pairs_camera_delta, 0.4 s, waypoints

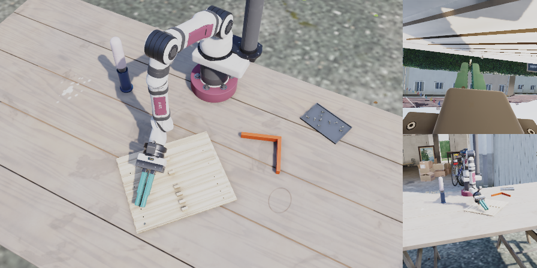R -176 199 1130, -24 95 -18, 97 22 -12, 6. Camera 1091, 0 -56 -83

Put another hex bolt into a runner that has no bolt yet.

position x=+0 y=+4 z=+7 grip=-6
